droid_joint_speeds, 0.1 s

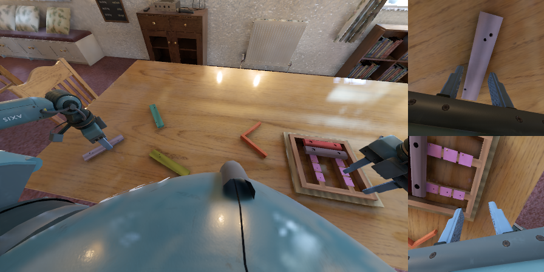R joints 55 94 -57 132 -89 87 100, 299 -370 131, 0 0 -100, -88 -47 0, 46. L joints 75 90 -96 108 -96 70 -17, 342 467 24, 0 0 -100, 58 81 0, 46. Torso joints 328. Base. Camera 102 13 488, 59 11 -80, 18 -98 0

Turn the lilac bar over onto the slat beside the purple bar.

[0.00, 0.00, 0.00, 0.00, 0.00, 0.00, 0.00, 0.58, -0.07, -0.04, -0.05, -0.03, -0.04, -0.11, 0.02, 0.59, 0.000, 0.000, 0.000, 0.00]
